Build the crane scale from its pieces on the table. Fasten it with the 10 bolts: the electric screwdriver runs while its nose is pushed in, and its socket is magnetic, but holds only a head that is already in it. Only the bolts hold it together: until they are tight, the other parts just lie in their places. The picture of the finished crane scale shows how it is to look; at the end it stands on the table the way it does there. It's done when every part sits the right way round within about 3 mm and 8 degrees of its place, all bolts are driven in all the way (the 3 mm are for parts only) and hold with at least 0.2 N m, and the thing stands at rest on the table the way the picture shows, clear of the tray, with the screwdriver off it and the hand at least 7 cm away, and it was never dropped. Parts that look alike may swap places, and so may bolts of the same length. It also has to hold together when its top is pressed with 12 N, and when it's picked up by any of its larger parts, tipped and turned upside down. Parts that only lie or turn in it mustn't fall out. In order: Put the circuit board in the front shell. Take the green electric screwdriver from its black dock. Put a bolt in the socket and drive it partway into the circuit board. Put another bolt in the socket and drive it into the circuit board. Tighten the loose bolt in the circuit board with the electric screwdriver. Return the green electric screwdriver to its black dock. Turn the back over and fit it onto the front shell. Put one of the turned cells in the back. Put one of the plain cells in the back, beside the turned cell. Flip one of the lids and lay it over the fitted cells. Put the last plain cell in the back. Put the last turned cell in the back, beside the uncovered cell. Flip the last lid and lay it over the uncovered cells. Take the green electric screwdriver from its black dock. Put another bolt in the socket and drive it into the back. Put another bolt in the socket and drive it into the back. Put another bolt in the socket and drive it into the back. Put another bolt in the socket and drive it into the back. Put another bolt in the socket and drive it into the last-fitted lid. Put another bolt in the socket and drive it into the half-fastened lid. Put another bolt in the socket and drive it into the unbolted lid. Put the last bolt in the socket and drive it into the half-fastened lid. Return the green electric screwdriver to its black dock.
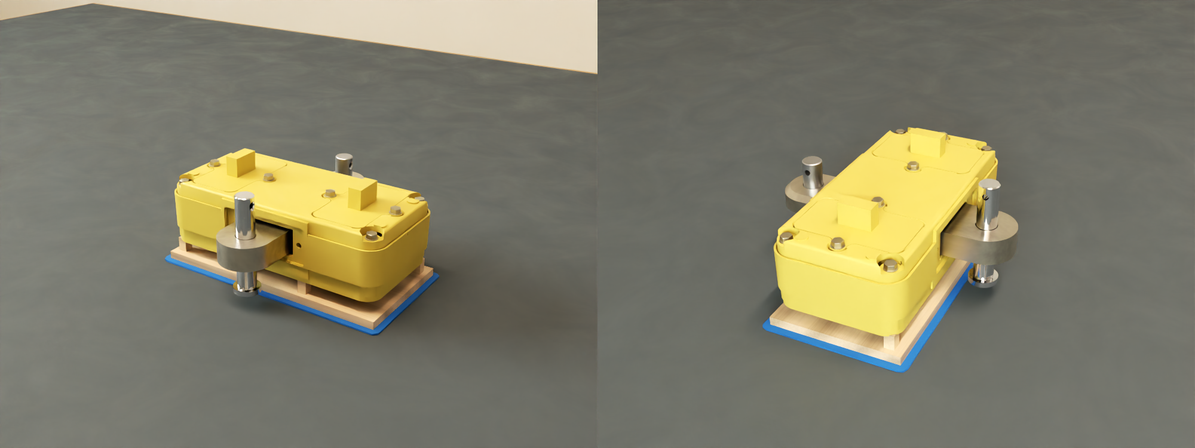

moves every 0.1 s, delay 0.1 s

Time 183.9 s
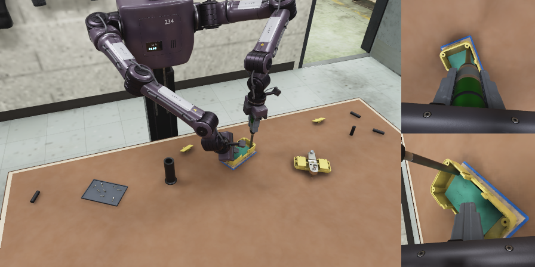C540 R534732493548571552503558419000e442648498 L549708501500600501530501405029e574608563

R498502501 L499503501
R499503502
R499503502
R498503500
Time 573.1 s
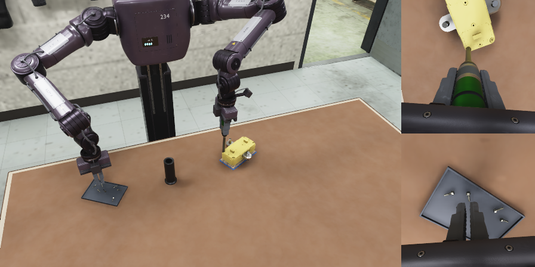C540 R400736454503600494591499541005e346640503 L519702490497600499531500405029e561603545

hold
hold
hold
L501510501
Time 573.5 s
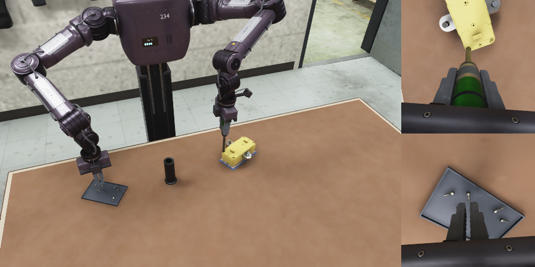C540 R400736454503600494591499541005e346640502 L519702490497600500531501405029e561603545

hold
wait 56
R501501500 L501508501
R501504500500499500503 L501504501
R501507501 L501500501
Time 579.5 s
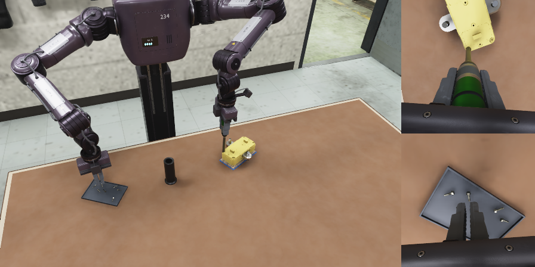C540 R400737454503600494591499541005e346640502 L519702490497600500531500405029e561603545

R501507501500499500500 L501495501
R501506501 L501490501
R501506501499499500500 L500484501
R501506501 L500481501
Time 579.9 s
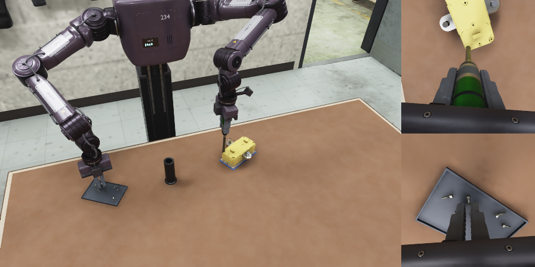C540 R401740453503600494591499542007e347641502 L519699490497600499531500405029e561602546

R501506501500499500500 L499485502
R501504501 L500491502
R500502501
L500499501
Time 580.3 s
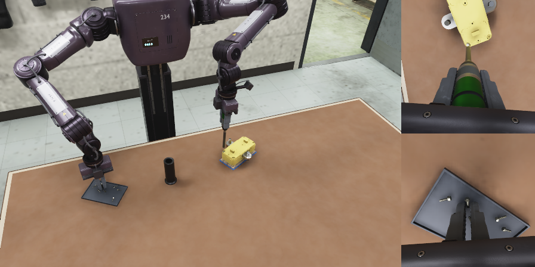C540 R401742453503600494590499544007e348642502 L519694490497600498531499405029e562599548

R500501501500500500494
hold
hold
hold
hold
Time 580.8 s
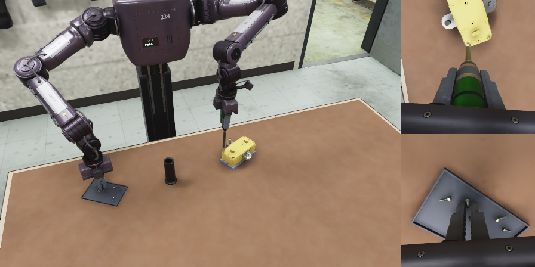C540 R401742453503600494590500544005e348642502 L519694490497600499531500405029e562599548

R500501502
hold
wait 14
R500500502
R500495502 L501499502499500502500
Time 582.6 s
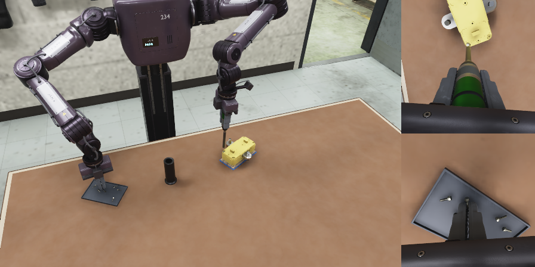C540 R401742453503600494590500544002e348642502 L519694490497600499531500405029e562599548

R500488501 L502499503498500505500
R503481502499497500500 L503498504497500508500
R507478504499491501500 L504498505497500510500e513505519
R513483507499481501500 L504498505497500511500
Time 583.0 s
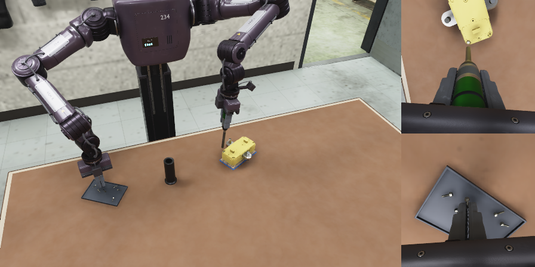C540 R401738454504600494589499545002e346640503 L520694490490599496531499405029e565601552

R519490509499471500500 L504498504496500511500
R523494510499465500500 L503498504496500510500
R525495511499463500500 L503497505497500510500
R525495512498462500500e510498491 L503497505497500511500
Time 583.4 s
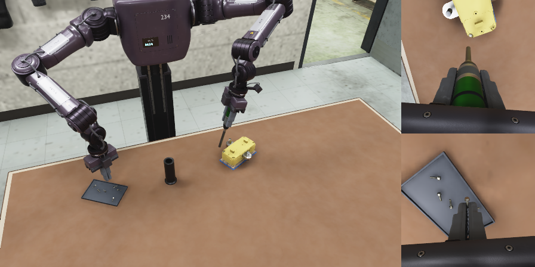C540 R409733457506600494564501577002e348639501 L521694492474596491531499405029e571605562

R524495513498462500500 L504498505496500511500
R524495513498462500500 L503498505496500510500
R524496513499462500500 L503498505497500510500
R524496513498462500500 L503499504497500510500
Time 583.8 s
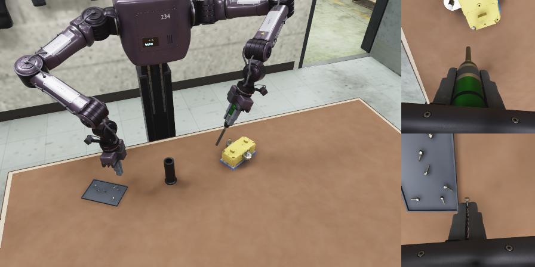C540 R420731462509600495512504599002e351639498 L523693494459590486531499405029e575609572

R524496513497463500500 L503500504496500511500
R523495512497463499500e514497489 L503500505496500511500
R523495511497462499500 L503500505497500510500e502507512
R523496511497462499500 L503501505497500510500
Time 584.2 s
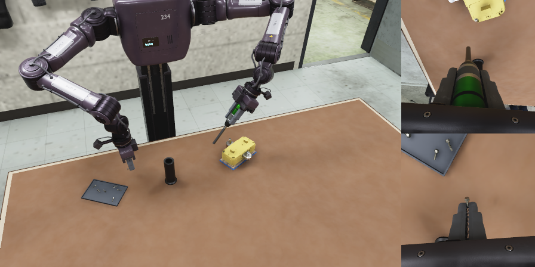C540 R430729467511599498455507589002e357638494 L524694495445581481531500405029e577614580

R523496512496462499500 L503501504496500511500
R524496511496463498500 L502502505496500511500
R524496512496463498500e517496492 L502502505497500510500
R523496512495463498500 L503503505497500510500
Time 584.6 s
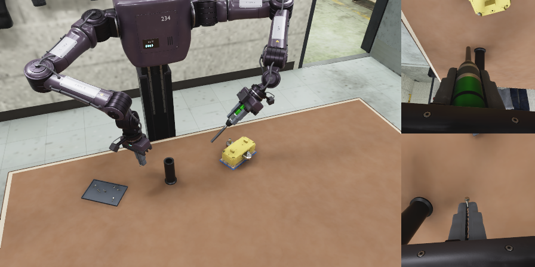C540 R441727472514599499414512550002e363638490 L525695497432570478531500405029e578617586

R523496511495462498500 L503503504496500510500
R524497510496462498500 L502503505496500510500
R525496509495463497500 L503502504497500510500
R524497510495463497500 L502502504497500509500
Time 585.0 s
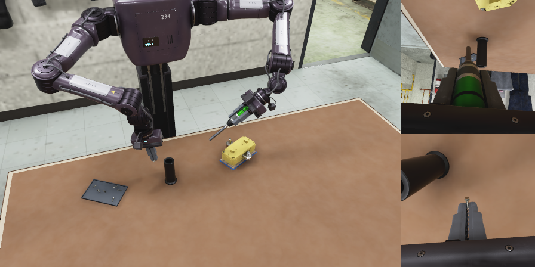C540 R452726476516599501402516494002e371637486 L527696498422558474531499405029e578619588

R524496510494462498500 L500502504497499508500
R524496509494462497500e524492492 L498502503498499507500
R524497509494463497500 L498502502499500505500
R524497508493463496500 L496502501499500503500
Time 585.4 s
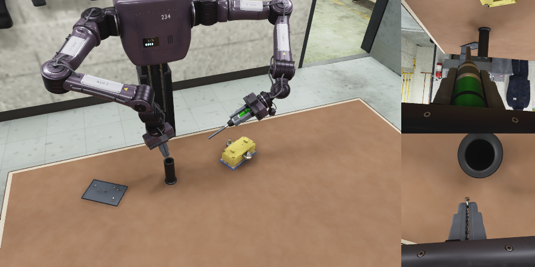C540 R463725481519598503422517440002e380635483 L528698500416546472532500405029e578622589

R525497507493463496500 L494503500499500502500
R525497508493463496500 L493503500
R526496508493463496500 L493502499
R525497507493463496500 L493502499
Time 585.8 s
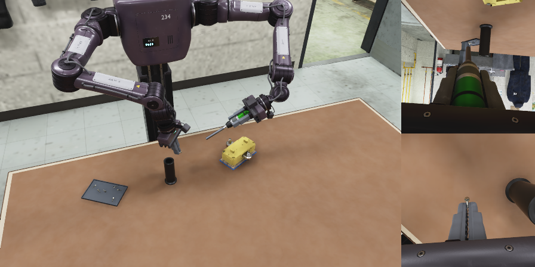C540 R475724484522597504468512406002e389632481 L526700500414543472532500405029e578623588

R525497507493463496500 L493502499
R523495507494470497500 L495500499
R520494507496478498500 L497499500
R517492506498487499500
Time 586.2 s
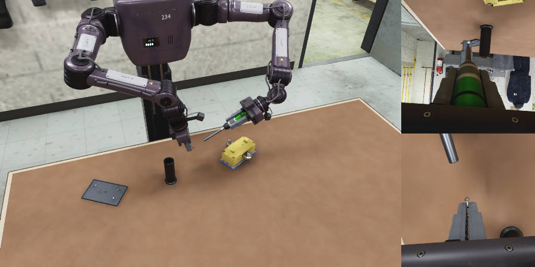C540 R486723487524597507520502402002e400629481 L524701499414543472532500405029e578624587

R512493506
R506495504
hold
hold
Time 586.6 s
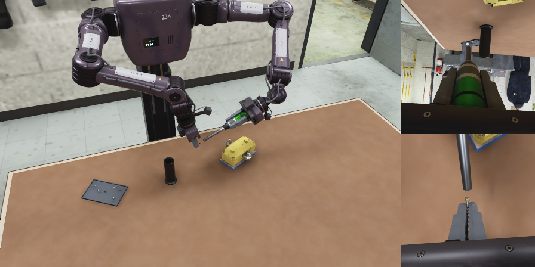C540 R492720489523597508531500405002e406627481 L524701499414543472532500405029e578624587

hold
hold
hold
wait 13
L498500501
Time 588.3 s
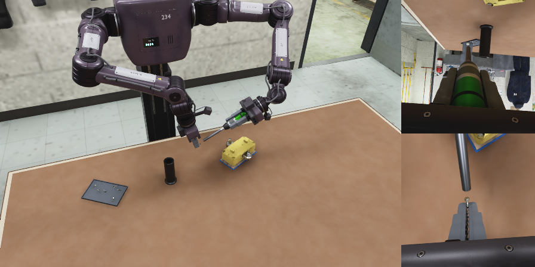C540 R492720489524597508531500405002e406627481 L523701499414543472532500405029e578624587

L495502500
L494504500
L494504500
R499499501 L495503500
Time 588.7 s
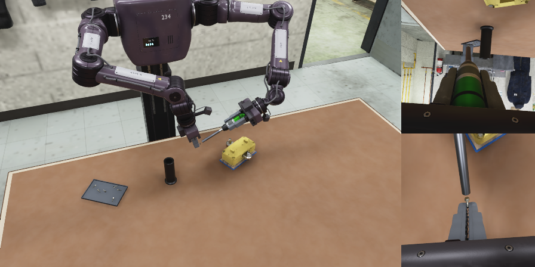C540 R492720489524597508531500405002e406627481 L522703498414543472532500405029e578624586

hold
hold
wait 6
L498499500
L497500500
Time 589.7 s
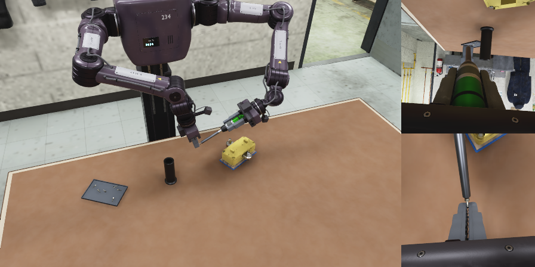C540 R492720489524597508531500405002e406627481 L521703498414543472532500405029e578625585

L496500500
L496501499
L495501499
L495501499
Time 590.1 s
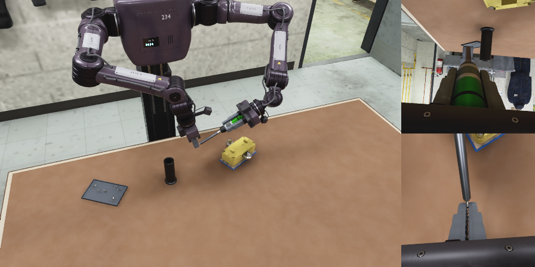C540 R492720489523597508531500405002e406627481 L520704498414543472531500405029e578625584

L494501499
L493501499
L493501499
R502497502500499498500
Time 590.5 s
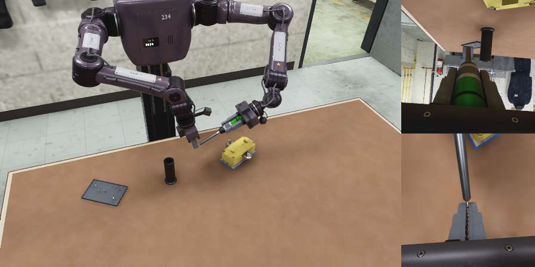C540 R491721488522597508531500405002e406627481 L519705497414543472531500405029e578625583

hold
hold
R503497503
hold
